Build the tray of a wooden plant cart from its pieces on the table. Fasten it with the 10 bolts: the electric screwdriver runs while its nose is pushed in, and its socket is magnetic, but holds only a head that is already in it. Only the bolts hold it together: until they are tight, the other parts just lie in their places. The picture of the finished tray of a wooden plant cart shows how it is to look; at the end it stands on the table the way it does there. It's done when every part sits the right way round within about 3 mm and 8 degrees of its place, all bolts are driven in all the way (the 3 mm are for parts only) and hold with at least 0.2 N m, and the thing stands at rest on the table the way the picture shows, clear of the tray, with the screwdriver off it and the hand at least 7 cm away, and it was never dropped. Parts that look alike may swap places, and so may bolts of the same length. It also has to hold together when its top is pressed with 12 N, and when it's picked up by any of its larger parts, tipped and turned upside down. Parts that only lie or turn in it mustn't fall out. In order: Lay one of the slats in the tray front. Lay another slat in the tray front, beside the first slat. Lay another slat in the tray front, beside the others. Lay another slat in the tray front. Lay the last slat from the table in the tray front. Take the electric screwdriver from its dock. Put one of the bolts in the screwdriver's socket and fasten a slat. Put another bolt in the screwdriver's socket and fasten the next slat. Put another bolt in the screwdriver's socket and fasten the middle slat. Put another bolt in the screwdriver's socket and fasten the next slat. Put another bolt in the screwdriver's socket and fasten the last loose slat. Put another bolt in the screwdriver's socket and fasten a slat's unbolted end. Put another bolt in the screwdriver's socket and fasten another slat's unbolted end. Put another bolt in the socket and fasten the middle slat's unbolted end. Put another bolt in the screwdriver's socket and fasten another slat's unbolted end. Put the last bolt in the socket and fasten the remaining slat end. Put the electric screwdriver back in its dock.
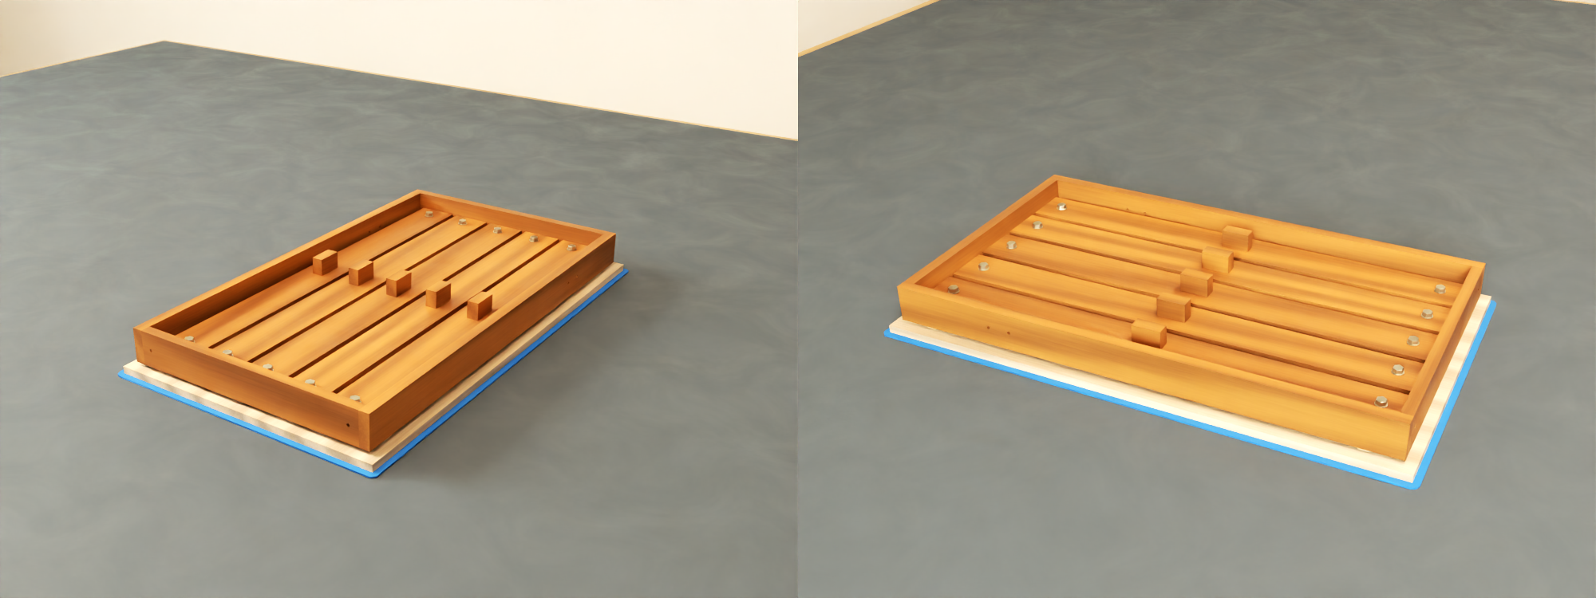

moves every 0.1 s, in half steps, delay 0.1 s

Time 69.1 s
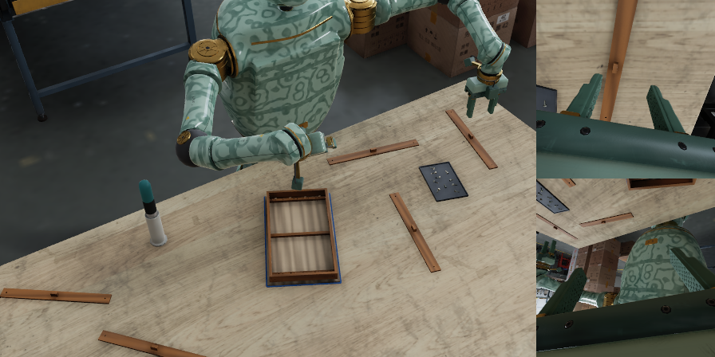C544 R507771553521574564404527500110e438759549 L642821647498600499597502525060e621751715

R441574460432474511500
R440560462434466510500
R446542469442466507500
R456530476454470505500e459496508
R470516484467476505500
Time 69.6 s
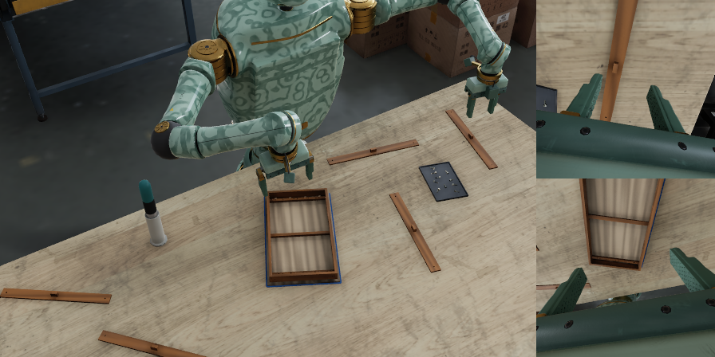C544 R492789543503599513408507463110e423753551 L642821647499600499597502525060e621751715

R483508490479484502500 L500500500
R493502497491492500500
hold
hold
hold
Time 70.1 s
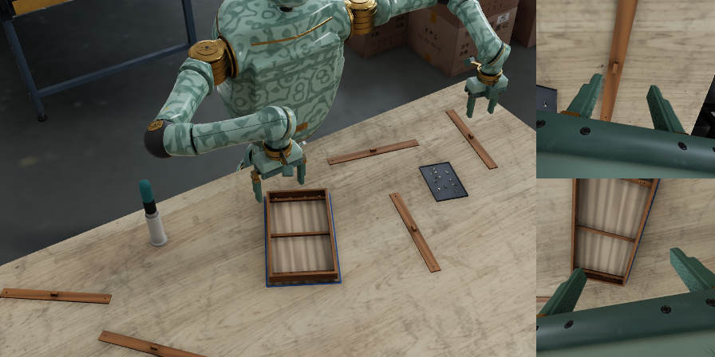C544 R488791542500600500412500452110e419753552 L642821647499600499597502525060e621752716

hold
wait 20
L498502499500502500482
L496512498
L493526497500500500479
L488542492500498500500
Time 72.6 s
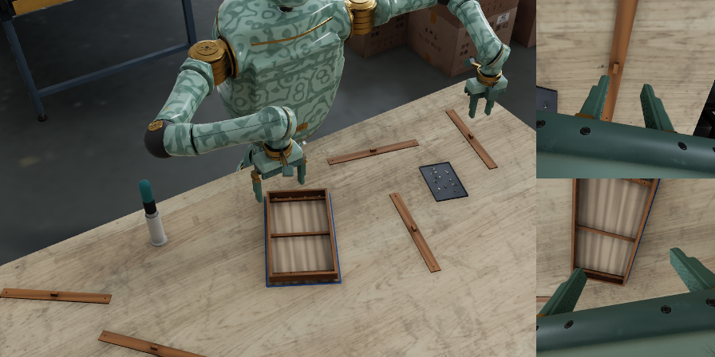C544 R488791542500600500412500453110e419753552 L642823647498600499597502524042e621752715

L484554491
L484556493
L489550495
L493540497
L496530498
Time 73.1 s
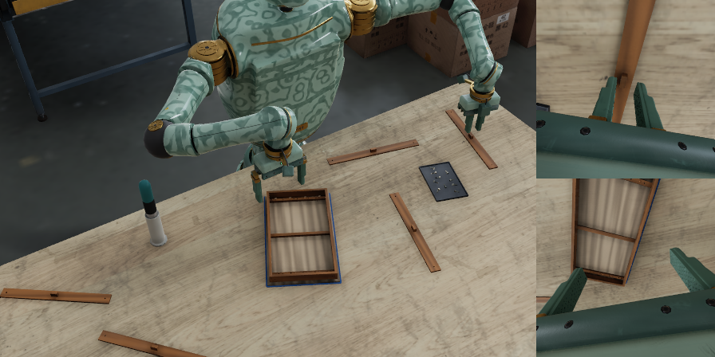C544 R488791542500600500412500453110e419753552 L638836645498600500597502525024e623754710

L498518499
L500510500
hold
hold
L499498502500500500476
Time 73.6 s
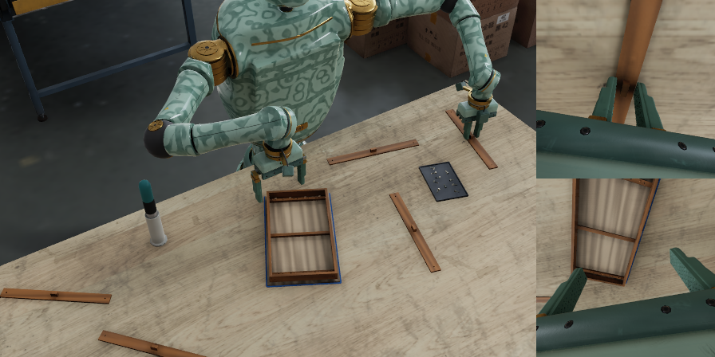C544 R488791542500600500412500453110e419753552 L638842644498600500597502525024e623755708

hold
hold
L500500500
hold
hold
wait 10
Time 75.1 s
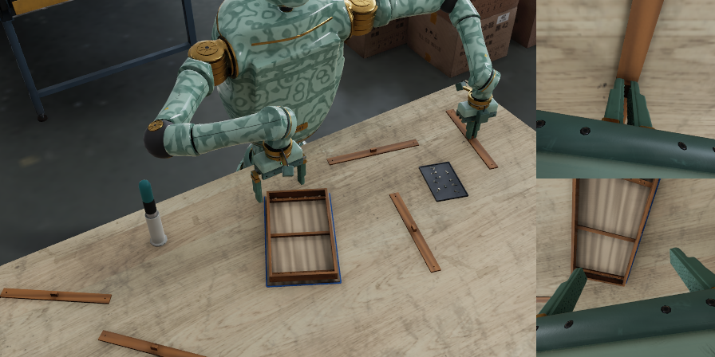C544 R488791542500600500412500453110e419753552 L638841644498600500597502525007e623755708

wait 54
L500496500
L500490500
L499482502
L497472501500502500500
L495460496500508500500
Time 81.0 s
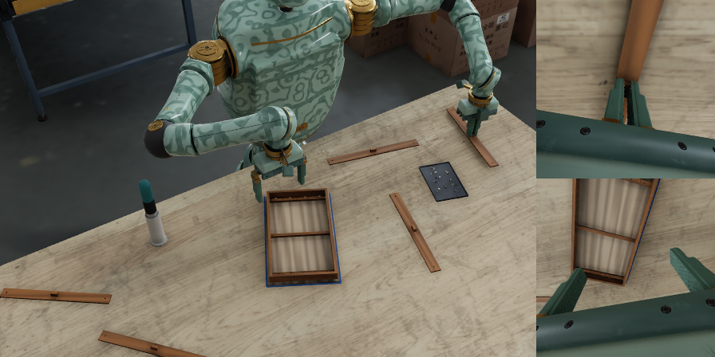C544 R488791542500600500412500453110e419753552 L638839644499600500597501525007e623754709

L491450485500518500500
L483446475500530500500
L473448464500544500500
L461454450498556499500
L453464439498564499500
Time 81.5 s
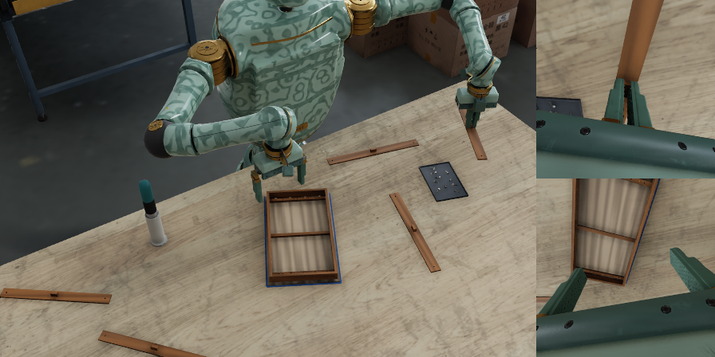C544 R488791542500600500412500453110e419753552 L633825638499600499600501496007e623753709

L449474433498570499500e515492443
L447482428498572499500
L446488425498572499500
L445492427498570499500
L447492423496570498500
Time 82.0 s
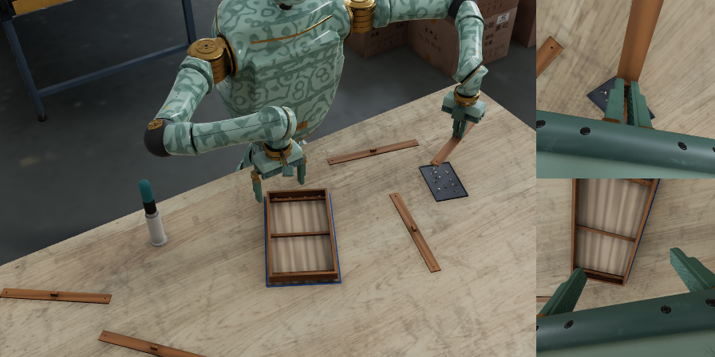C544 R488791542500600500412500453110e419752553 L618820618499600498575500433007e627752693

L446494425496570498500e502502422
L444498424496572498500
L445500427499570497500
L443500426497572497500
L443502426496570498500
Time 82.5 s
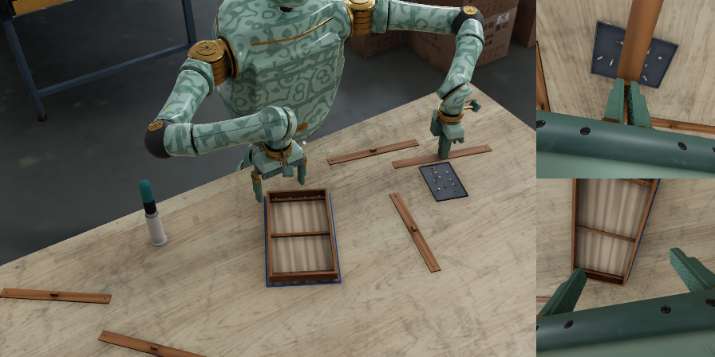C544 R488791542500600500412500453110e419753552 L603819597499600497515497401007e626754670

L443504426496570498500
L445502427497570497500
L445502427495570496500
L444504424495572496500
L444506424496572494500
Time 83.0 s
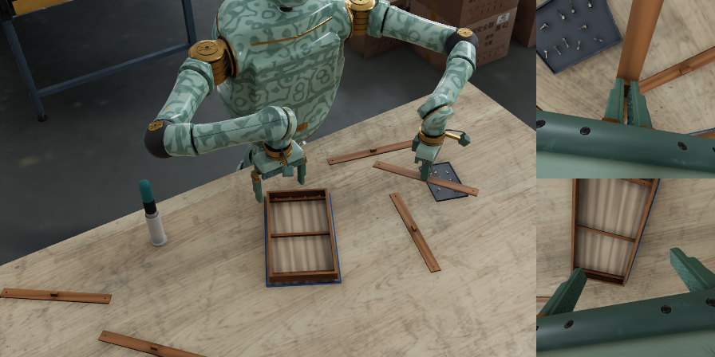C544 R488791542500600500412500453110e419753552 L587820577498600495448495415007e618758648

L446510425496570494500
L446514425497570497500
L449518429497568497500e438518437
L452518432496564494500
L457514445496556494500
